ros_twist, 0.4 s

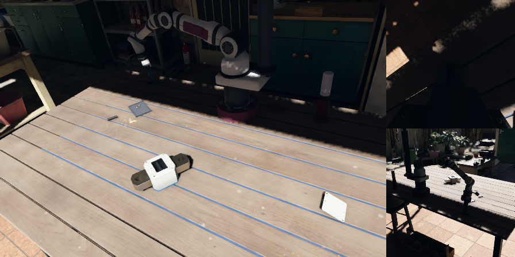R -92 -544 19, -21 3 -98, 62 78 -11, 17. Camera 872 454 650, -63 -51 -59, -54 83 -14

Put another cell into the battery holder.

twist: {linear: {x: -0.002, y: 0.000, z: -0.007}, angular: {x: -0.02, y: 0.01, z: 0.00}}
gripper: {position: 0.010}
